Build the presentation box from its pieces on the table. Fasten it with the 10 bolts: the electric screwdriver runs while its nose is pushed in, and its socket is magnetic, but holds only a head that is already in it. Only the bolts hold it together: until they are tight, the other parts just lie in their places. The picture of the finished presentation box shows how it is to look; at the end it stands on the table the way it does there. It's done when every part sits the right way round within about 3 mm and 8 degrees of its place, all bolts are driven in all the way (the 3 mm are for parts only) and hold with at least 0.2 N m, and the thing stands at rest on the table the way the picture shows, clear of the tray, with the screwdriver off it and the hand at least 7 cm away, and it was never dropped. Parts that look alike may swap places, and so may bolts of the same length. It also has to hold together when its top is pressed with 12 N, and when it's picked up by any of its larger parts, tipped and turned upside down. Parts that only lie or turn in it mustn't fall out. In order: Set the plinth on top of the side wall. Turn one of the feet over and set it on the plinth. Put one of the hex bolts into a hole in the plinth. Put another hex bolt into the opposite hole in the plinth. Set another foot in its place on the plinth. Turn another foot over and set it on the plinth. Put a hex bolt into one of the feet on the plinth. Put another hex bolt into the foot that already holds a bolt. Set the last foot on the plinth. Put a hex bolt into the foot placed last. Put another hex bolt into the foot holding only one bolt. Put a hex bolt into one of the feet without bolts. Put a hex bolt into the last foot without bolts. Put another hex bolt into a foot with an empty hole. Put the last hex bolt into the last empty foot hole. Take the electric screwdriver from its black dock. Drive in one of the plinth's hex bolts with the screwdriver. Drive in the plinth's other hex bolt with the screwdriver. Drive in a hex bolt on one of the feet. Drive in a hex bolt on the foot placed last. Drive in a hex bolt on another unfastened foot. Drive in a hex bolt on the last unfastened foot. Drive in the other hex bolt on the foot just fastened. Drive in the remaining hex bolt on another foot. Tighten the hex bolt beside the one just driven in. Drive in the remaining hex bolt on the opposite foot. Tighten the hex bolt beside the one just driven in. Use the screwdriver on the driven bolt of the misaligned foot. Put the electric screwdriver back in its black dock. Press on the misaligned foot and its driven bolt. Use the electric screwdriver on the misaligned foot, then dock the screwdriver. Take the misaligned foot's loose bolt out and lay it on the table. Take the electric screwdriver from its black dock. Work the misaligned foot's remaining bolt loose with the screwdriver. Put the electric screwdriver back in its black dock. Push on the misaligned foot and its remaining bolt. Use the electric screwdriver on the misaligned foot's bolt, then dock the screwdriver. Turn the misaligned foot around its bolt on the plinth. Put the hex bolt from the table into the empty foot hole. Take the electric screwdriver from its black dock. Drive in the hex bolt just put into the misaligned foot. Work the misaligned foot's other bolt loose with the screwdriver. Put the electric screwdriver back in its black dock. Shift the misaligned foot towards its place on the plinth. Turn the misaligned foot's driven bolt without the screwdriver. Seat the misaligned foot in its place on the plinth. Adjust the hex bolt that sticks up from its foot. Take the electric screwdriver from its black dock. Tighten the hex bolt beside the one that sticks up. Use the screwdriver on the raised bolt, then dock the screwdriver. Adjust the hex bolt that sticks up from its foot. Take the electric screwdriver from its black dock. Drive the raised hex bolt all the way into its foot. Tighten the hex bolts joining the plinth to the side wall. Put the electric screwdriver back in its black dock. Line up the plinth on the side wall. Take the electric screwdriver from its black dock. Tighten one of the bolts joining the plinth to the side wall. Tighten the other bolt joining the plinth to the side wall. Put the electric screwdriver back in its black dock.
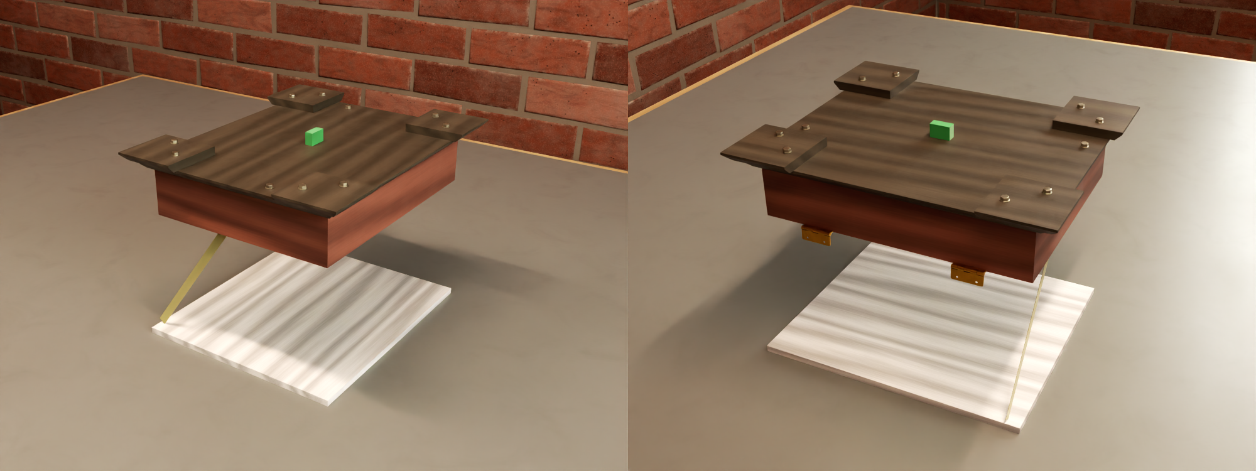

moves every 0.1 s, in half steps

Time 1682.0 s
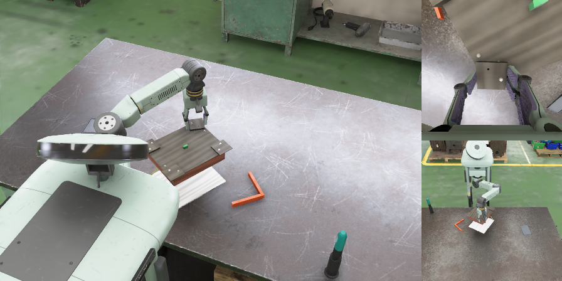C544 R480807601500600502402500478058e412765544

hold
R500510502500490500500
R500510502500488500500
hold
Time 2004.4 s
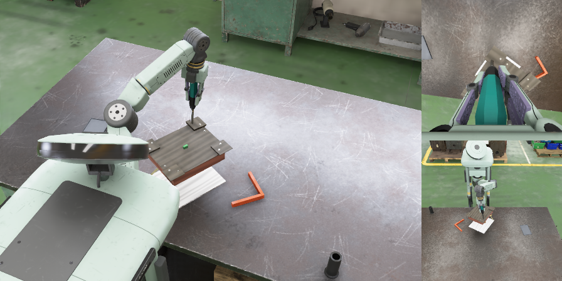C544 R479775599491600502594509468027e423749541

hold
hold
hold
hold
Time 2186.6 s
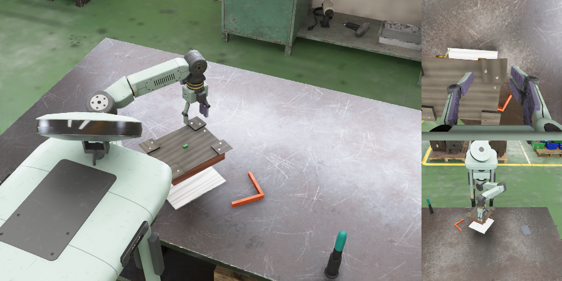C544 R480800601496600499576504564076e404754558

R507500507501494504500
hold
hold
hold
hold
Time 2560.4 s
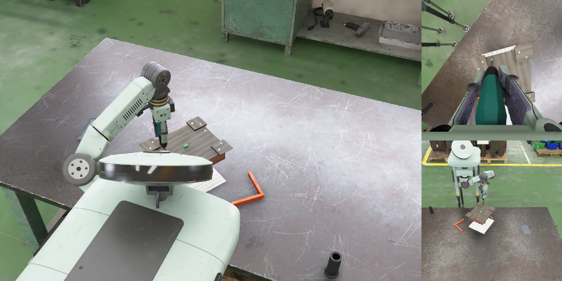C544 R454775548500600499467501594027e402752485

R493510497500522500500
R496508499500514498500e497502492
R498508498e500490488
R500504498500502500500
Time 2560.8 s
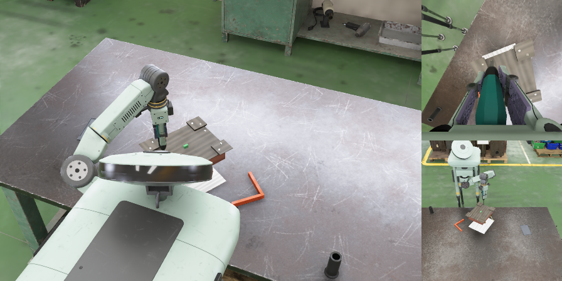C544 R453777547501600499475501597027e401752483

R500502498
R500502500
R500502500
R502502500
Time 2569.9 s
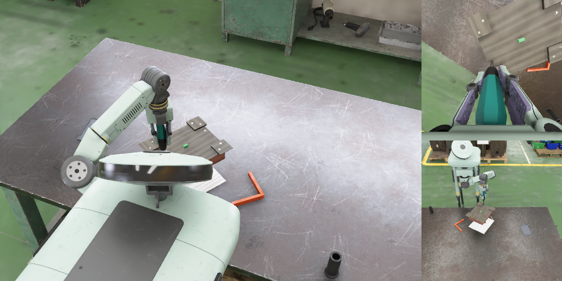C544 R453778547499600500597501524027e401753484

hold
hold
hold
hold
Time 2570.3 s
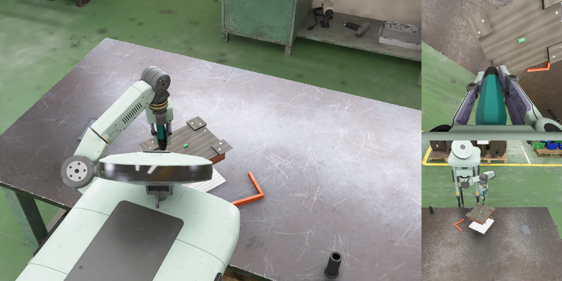C544 R453778547499600500597501524027e401753484

hold
hold
hold
R500494498
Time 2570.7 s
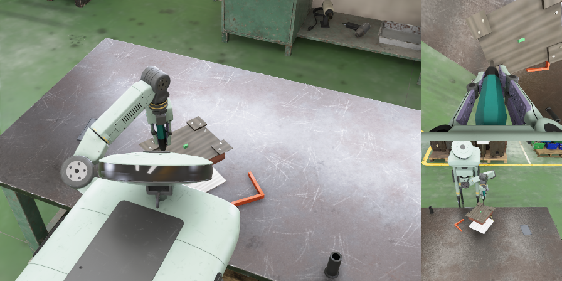C544 R453778547500600500597501524027e401753484

R500492498
R500488498
R500488500
hold
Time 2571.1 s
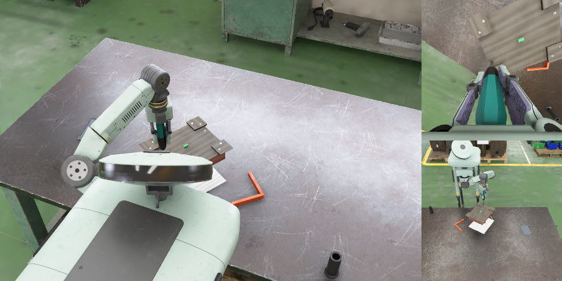C544 R453776547500600499597501524027e401752484

hold
hold
hold
hold
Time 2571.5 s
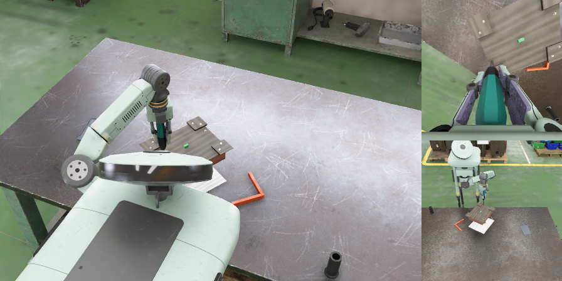C544 R453776547500600499597501524027e401752484

hold
hold
hold
hold
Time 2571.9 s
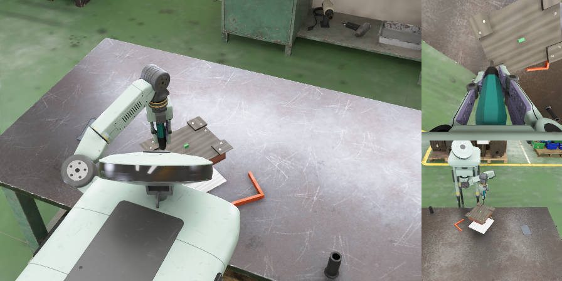C544 R453776547500600499597501524027e401752484

R502494498
R501490496
R501486494
R501486492
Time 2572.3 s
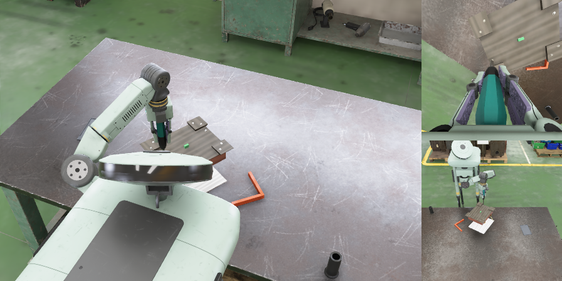C544 R454775546500600500597500524027e401752483

R500488490
R501492492500500498500
hold
R500496498
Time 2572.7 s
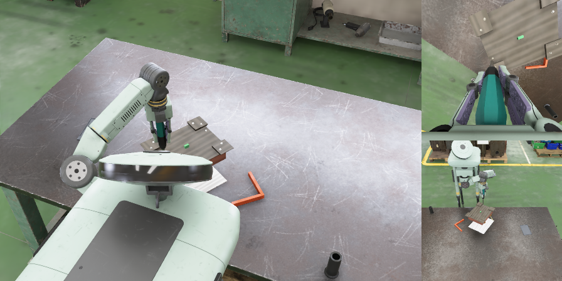C544 R454774545501600500597500524027e401751483

hold
hold
hold
hold
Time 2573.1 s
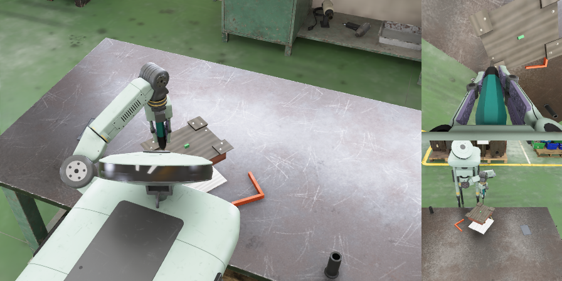C544 R454773545501600499597500524027e401751482

hold
hold
hold
hold
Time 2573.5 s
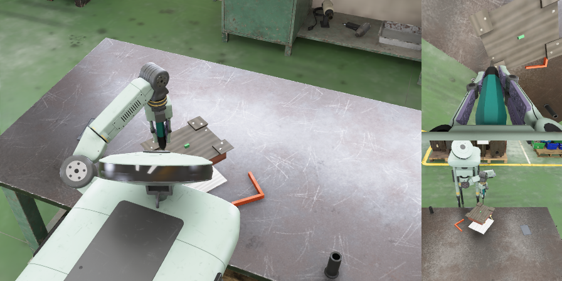C544 R454773545500600499597500524027e401751482

hold
hold
hold
hold
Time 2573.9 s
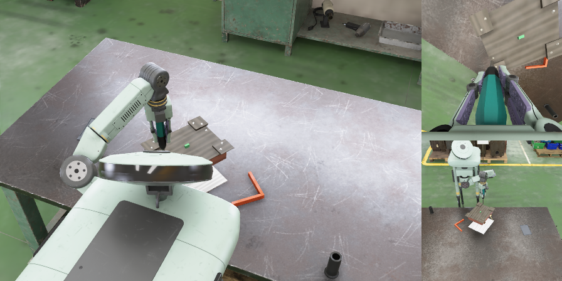C544 R454773545500600499597500524027e401751482

hold
hold
hold
hold
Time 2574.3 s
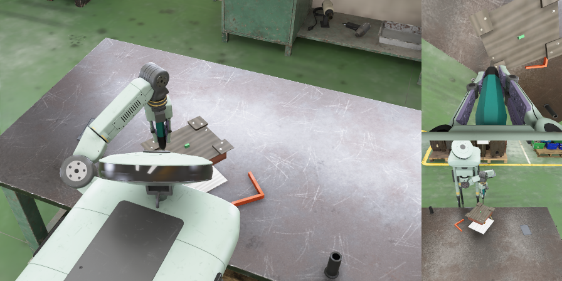C544 R454773545500600499597500524027e401751482

hold
hold
hold
hold
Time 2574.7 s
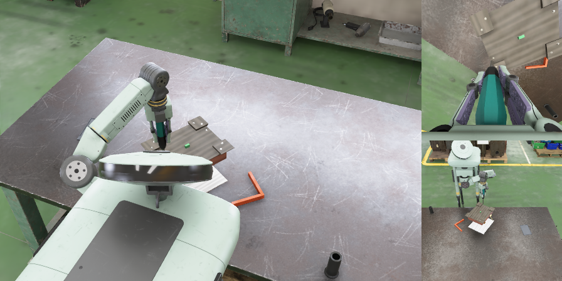C544 R454773545500600499597500524027e401751482

hold
hold
hold
hold
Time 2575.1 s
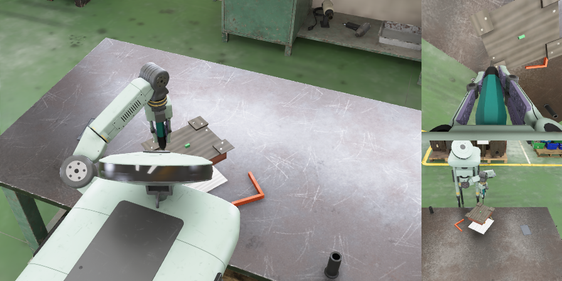C544 R454773545500600499597500524027e401751482

hold
hold
hold
hold
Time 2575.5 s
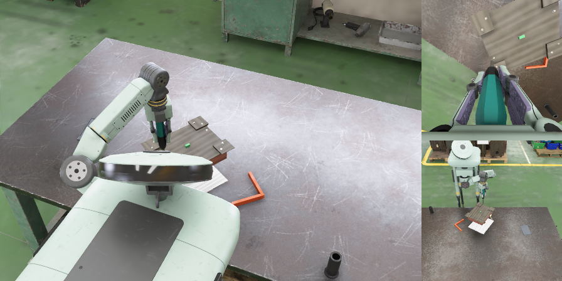C544 R454773545500600499597500524027e401751482

hold
hold
hold
hold
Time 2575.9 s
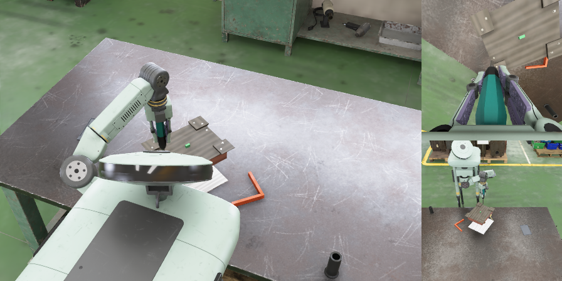C544 R454773545500600499597500524027e401751482

hold
hold
hold
hold
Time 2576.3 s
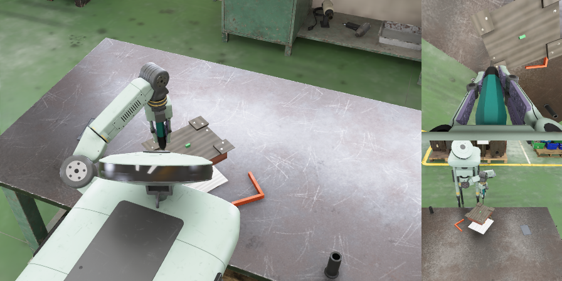C544 R454773545500600499597500524027e401751482

hold
hold
hold
hold
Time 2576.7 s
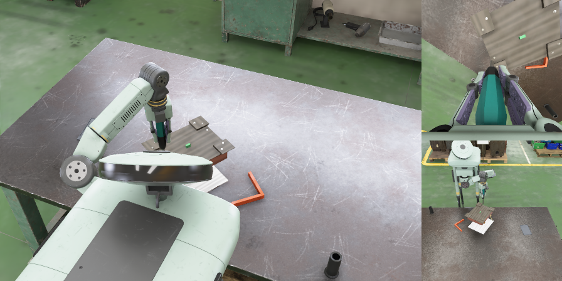C544 R454773545500600499597500524027e401751482

hold
hold
hold
hold
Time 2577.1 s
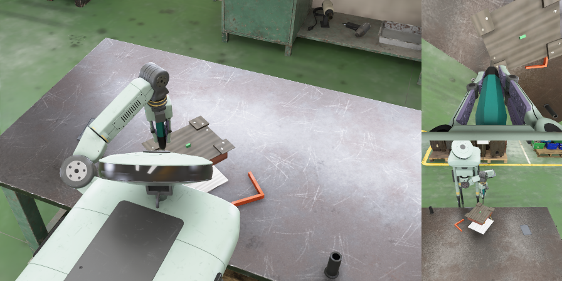C544 R454773545500600499597500524027e401751482

hold
hold
hold
hold
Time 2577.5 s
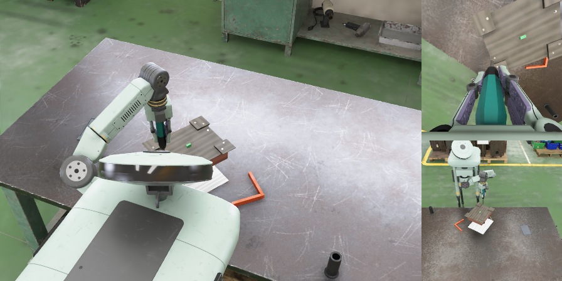C544 R454773545500600499597500524027e401751482

hold
hold
hold
hold
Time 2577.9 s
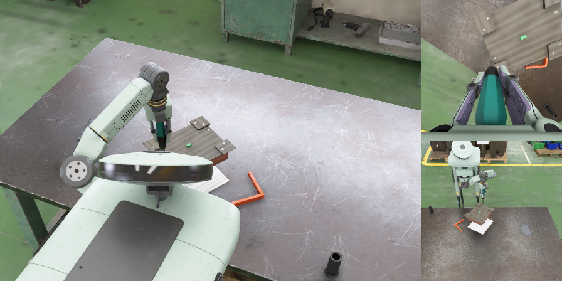C544 R454773545500600499597500524027e401751482

hold
hold
hold
hold
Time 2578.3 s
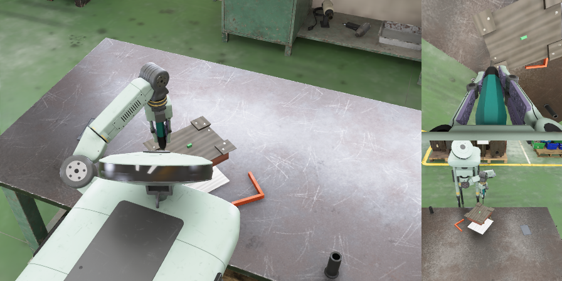C544 R454773545500600499597500524027e401751482

hold
hold
hold
hold
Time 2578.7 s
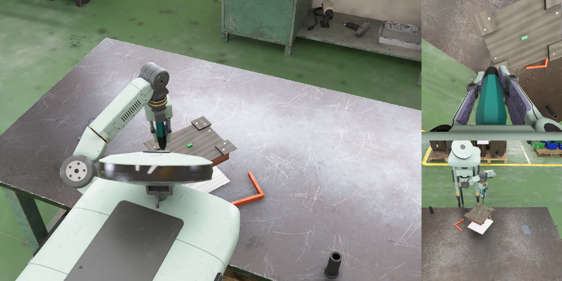C544 R454773545500600499597500524027e401751482

hold
hold
hold
hold
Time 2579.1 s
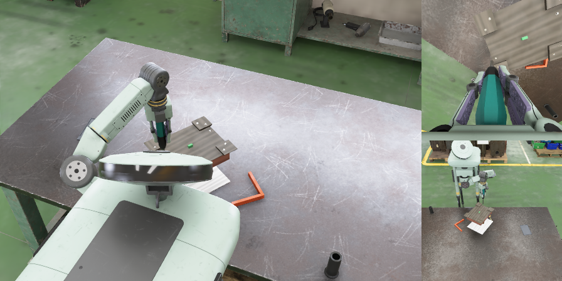C544 R454773545500600499597500524027e401751482

hold
hold
hold
hold
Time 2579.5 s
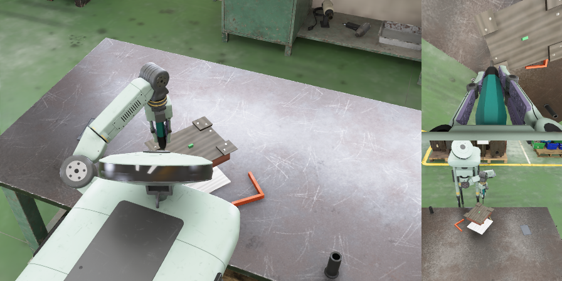C544 R454773545500600499597500524027e401751482

hold
hold
hold
hold
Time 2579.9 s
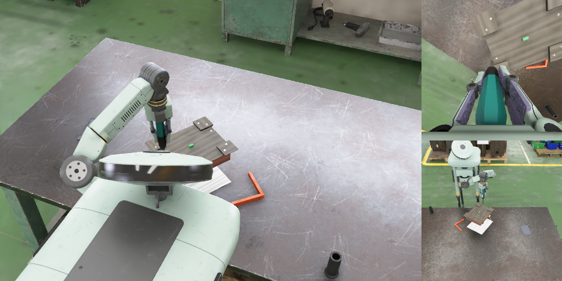C544 R454773545500600499597500524027e401751482

hold
hold
hold
hold
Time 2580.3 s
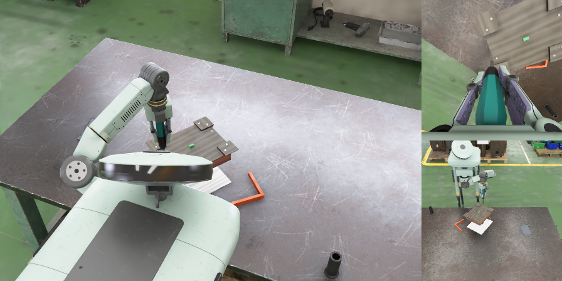C544 R454773545500600499597500524027e401751482

hold
hold
hold
hold
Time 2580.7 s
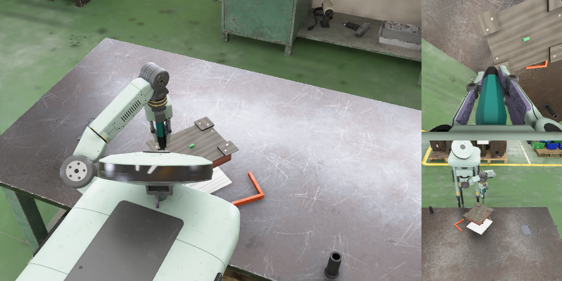C544 R454773545500600499597500524027e401751482

hold
hold
hold
hold
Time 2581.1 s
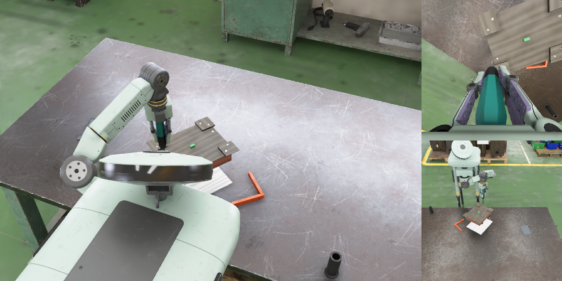C544 R454773545500600499597500524027e401751482

hold
hold
hold
hold
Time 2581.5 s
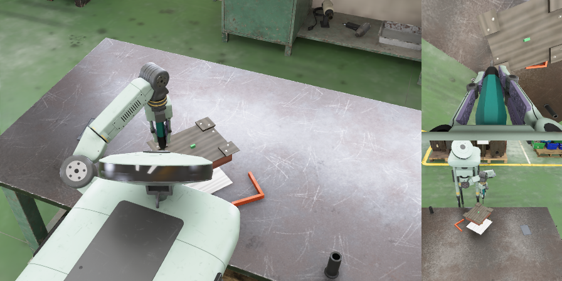C544 R454773545500600499597500524027e401751482

hold
hold
hold
hold
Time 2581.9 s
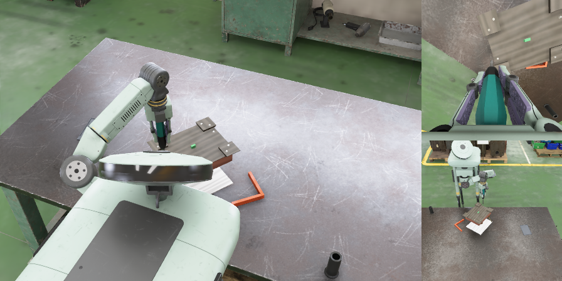C544 R454773545500600499597500524027e401751482

hold
hold
hold
hold
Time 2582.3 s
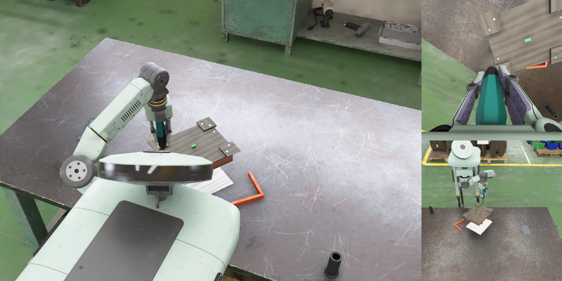C544 R454773545500600499597500524027e401751482

hold
hold
hold
hold
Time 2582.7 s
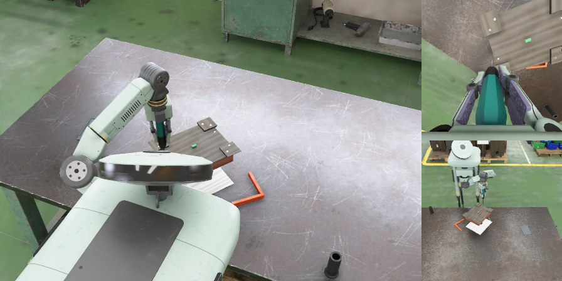C544 R454773545500600499597500524027e401751482

hold
hold
hold
hold
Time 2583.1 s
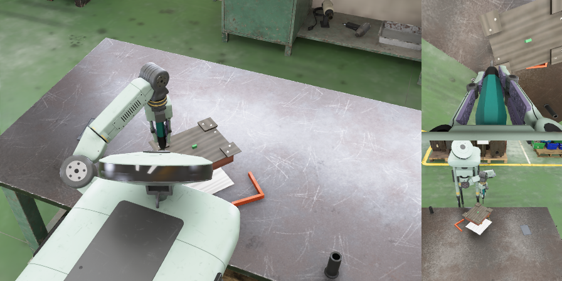C544 R454773545500600499597500524027e401751482

hold
hold
hold
hold
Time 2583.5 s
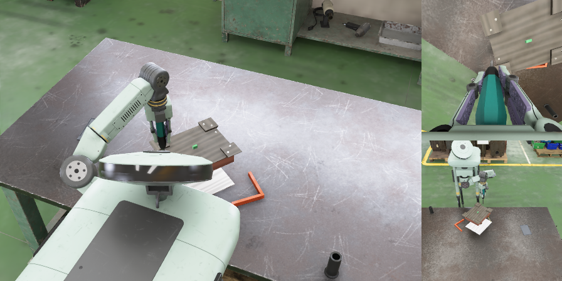C544 R454773545500600499597500524027e401751482

hold
hold
hold
hold
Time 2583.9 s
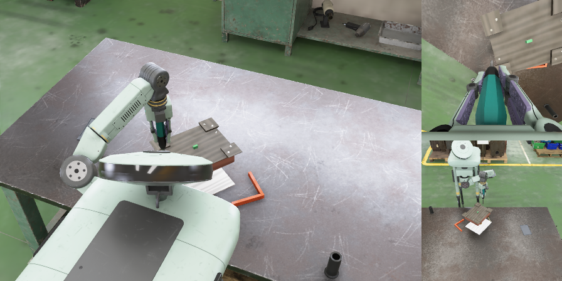C544 R454773545500600499597500524027e401751482

hold
hold
hold
hold
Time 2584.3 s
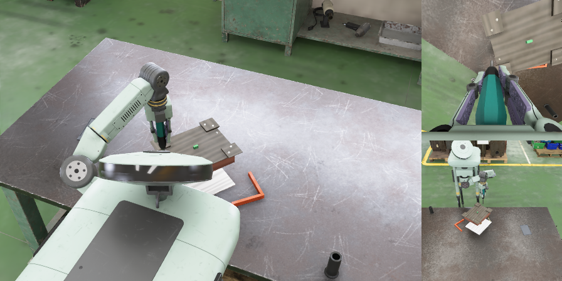C544 R454773545500600499597500524027e401751482

hold
hold
hold
hold
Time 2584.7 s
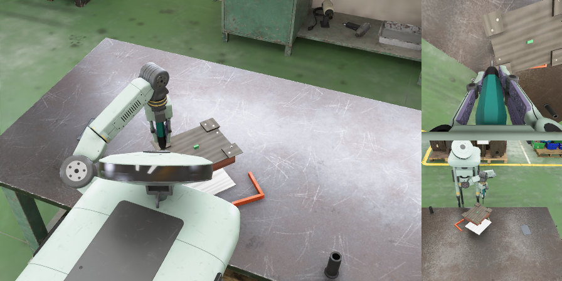C544 R454773545500600499597500524027e401751482

hold
hold
hold
hold
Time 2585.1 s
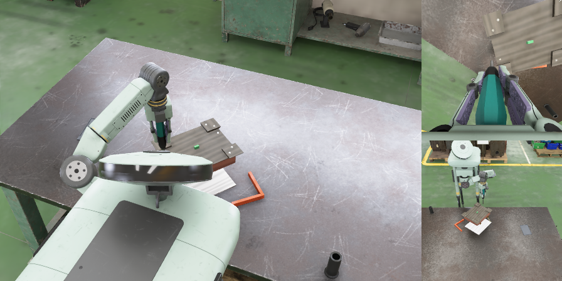C544 R454773545500600499597500524027e401751482

hold
hold
hold
hold
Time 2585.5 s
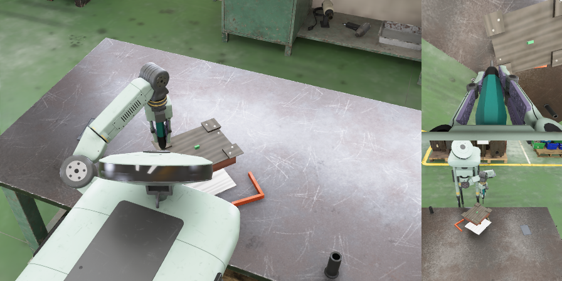C544 R454773545500600499597500524027e401751482

hold
hold
hold
hold
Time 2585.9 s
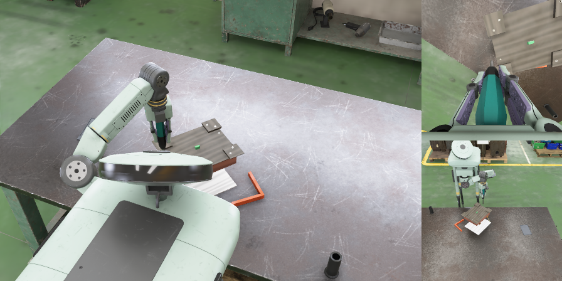C544 R454773545500600499597500524027e401751482

hold
hold
hold
hold
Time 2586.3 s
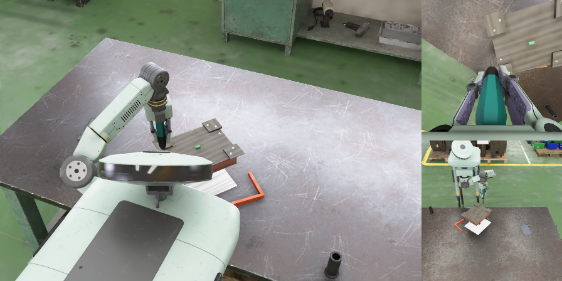C544 R454773545500600499597500524027e401751482

hold
hold
hold
hold
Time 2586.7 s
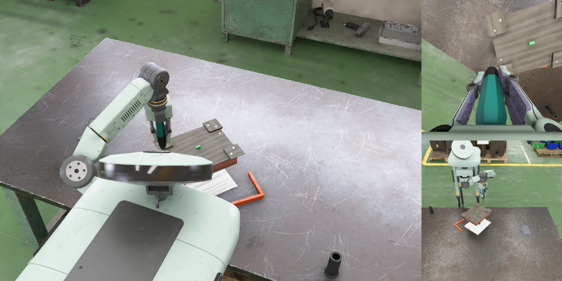C544 R454773545500600499597500524027e401751482

hold
hold
hold
hold
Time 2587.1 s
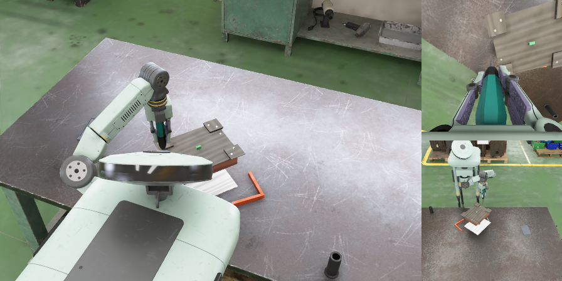C544 R454773545500600499597500524027e401751482

hold
hold
hold
hold
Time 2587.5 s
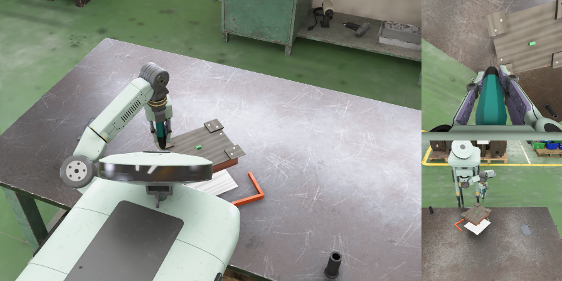C544 R454773545500600499597500524027e401751482

hold
hold
hold
hold
